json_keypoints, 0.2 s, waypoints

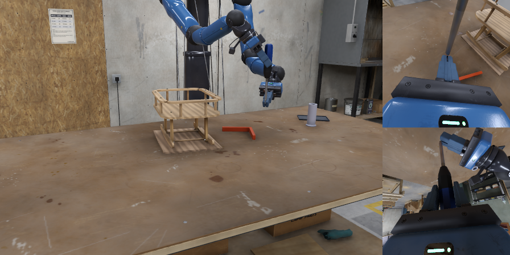R 724 78 307, 23 58 -78, -93 37 0, 36. L 711 87 136, 68 -56 -48, -64 -77 0, 2. Base. Camera 1982 -561 406, -94 23 -26, 24 97 0
{"right": {"points": [695.6, 8.6, 400.2, 749.9, 67.7, 306.6, 697.6, 88.7, 306.5]}, "left": {"points": [630.3, 154.5, 193.7, 704.5, 79.1, 136.0, 718.3, 95.8, 136.0]}, "base": [0.0, 0.0, 0.000]}

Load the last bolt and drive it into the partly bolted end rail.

{"right": {"points": [695.2, 8.3, 401.3, 732.9, 74.2, 307.8, 714.1, 81.8, 307.7]}, "left": {"points": [630.5, 155.7, 195.4, 705.2, 80.8, 137.8, 718.0, 96.2, 137.8]}, "base": [0.0, -0.1, -0.001]}
